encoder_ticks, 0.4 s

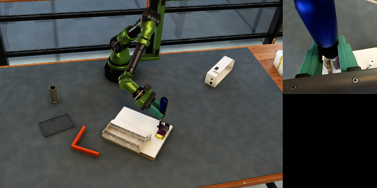R joints -37 37 -52 122 87 87 19, 468 107 137, 57 68 -46, 77 -64 0, 29. Camera 1477 -307 1243, -70 21 -68, 23 97 7
1631,2467,1458,3442,3034,3041,2261,29

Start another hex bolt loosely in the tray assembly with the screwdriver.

1634,2470,1461,3440,3035,3044,2257,20
